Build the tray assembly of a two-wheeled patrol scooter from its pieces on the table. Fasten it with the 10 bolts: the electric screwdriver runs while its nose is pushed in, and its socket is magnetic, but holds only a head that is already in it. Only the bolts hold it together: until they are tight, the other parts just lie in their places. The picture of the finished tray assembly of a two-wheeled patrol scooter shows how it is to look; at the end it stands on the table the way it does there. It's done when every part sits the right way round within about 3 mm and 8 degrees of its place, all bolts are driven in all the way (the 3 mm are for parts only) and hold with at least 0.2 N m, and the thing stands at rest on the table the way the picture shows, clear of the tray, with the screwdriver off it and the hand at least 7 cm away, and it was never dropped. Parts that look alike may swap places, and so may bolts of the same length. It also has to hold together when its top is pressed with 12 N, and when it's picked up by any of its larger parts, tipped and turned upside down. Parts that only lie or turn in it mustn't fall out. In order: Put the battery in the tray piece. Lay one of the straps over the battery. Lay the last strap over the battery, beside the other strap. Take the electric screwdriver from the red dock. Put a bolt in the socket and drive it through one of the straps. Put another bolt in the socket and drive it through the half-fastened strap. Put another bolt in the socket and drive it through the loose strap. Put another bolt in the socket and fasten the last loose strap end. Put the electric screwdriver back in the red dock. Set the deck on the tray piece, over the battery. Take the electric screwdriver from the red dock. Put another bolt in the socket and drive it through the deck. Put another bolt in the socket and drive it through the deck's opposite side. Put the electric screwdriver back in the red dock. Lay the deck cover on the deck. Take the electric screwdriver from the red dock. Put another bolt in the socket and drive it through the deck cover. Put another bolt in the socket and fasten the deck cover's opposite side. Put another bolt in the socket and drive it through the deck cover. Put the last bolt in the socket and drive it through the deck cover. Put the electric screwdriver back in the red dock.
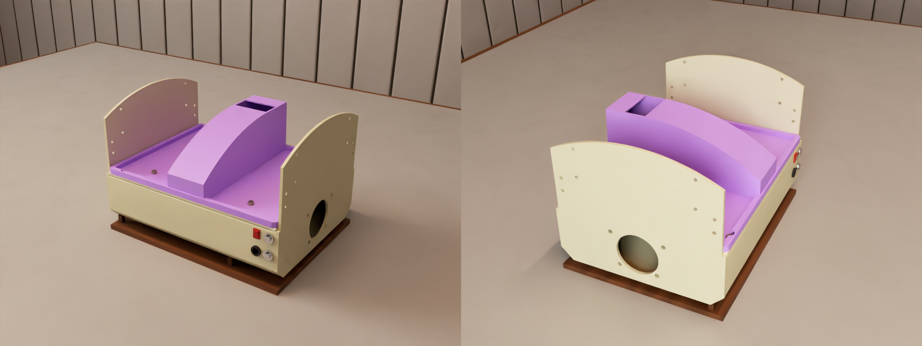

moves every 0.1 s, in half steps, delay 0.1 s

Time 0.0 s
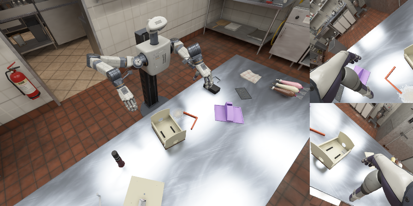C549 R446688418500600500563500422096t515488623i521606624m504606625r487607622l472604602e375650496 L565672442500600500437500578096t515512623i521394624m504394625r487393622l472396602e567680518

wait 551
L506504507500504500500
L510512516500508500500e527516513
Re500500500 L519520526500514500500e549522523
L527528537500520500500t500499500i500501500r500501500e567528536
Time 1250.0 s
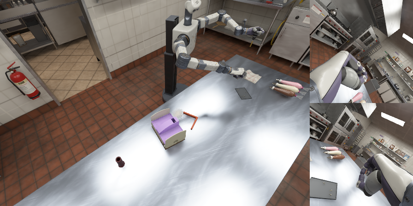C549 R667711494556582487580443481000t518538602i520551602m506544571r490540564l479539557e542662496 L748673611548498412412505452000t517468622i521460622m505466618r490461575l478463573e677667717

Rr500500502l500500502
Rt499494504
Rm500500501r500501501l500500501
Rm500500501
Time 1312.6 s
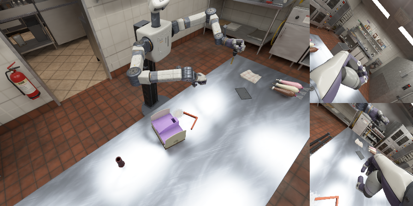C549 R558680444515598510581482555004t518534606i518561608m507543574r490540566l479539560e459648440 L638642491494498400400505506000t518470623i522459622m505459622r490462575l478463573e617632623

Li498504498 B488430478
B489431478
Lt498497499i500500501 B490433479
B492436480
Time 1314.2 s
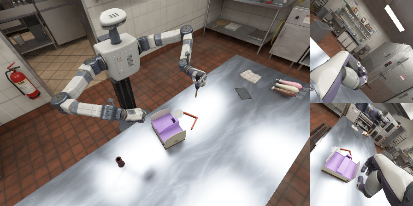C549 R464681377516598507590482539004t518534606i518561608m507543574r490540566l479539560e362648390 L551642408476498403403505524000t517469622i522458623m505459622r490462575l478463573e552632539

hold
hold
hold
hold
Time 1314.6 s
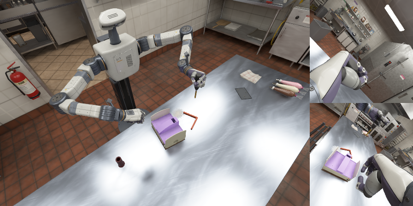C549 R464680377516598507590482539004t518534606i518561608m507543574r490540566l479539560e360648390 L551642407475498403403505524000t517470623i522459622m505459622r490462575l478463573e551632538

hold
hold
hold
hold
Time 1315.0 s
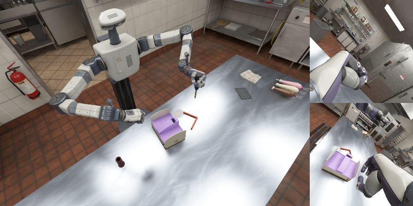C549 R463681376516598507590482539004t518534606i518561608m507543574r490540566l479539560e360648390 L550642407475498403403505525000t517470623i522459622m505459622r490462575l478463573e551632538

hold
hold
hold
Li499503499
Lt502497500
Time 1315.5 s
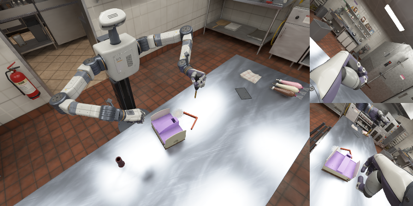C549 R463681376516598507590482539004t518534606i518561608m507543574r490540566l479539560e360648389 L550642407475498403403505524000t517470623i522459622m505459622r490462575l478463573e551632538

hold
hold
Li498504498
hold
hold
Lt502497499
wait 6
Lt502498499
hold
hold
hold
hold
Lt502497500
hold
hold
hold
hold
hold
R504504500 L495504502
R511508501499502497500 L488510503
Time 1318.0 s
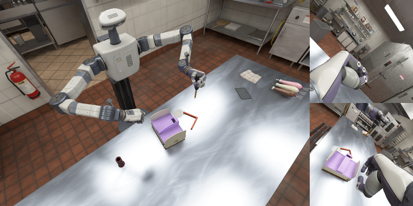C549 R464681376516598507590482539004t518534606i518561608m507543574r490540566l479539560e360648389 L550642407475498403403505524000t518470623i522459622m505459622r490462575l478463573e551632538

R521516503496504494500 L477522502502504501500
R528524506495506491500 L467532500500506500500
R538536509494508489500 L457546502501506498500
R549546510493510488500 L445560505501508498500
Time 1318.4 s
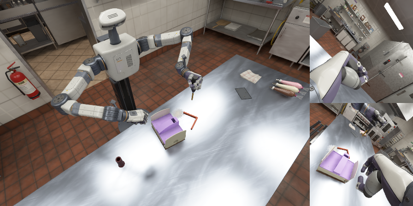C549 R469685377521598504591479536004t518534606i518561608m507543574r490540566l479539560e361650389 L545648407473498404404505527000t518470623i522459622m505459622r490462575l478463573e551634537

R552548511492512485500 L439566507502508501500
R553550514490512484500 L439566507502510501500
R553550514490512484500e519518498 L439566507501510498500
R557550516490514484500 L438568506501510498500
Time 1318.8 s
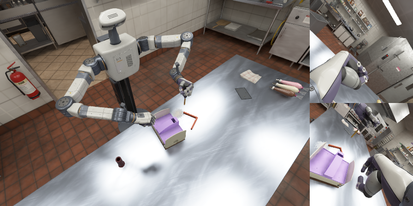C549 R481696379531595496591471530004t518534606i518561608m507543574r490540566l479539560e364656389 L532662409467498406406505533000t518470623i522459622m505459622r490462575l478463573e552642534

R557550516490514484500 L438572509502510501500e499538475
R557548520490512484500 L442570510500508500500
R555550519491512482500 L443570509500510500500
R552552516491512482500 L447566504501510498500t503497499
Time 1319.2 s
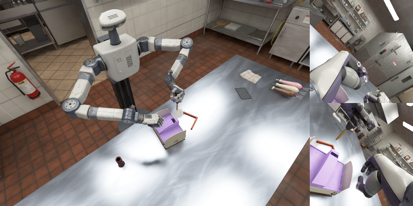C549 R494706382541590485590463524004t518534606i518561608m507543574r490540566l479539560e371659388 L518678411460498408408506539000t518470623i522459622m505459622r490462575l478463573e552651529

R553554514490512484500 L454564503503508499500
R556552513490512484500 L458562505
R555548510492512485500 L470552503500504500500t502497499e491530478
R552548511492512485500 L480544500
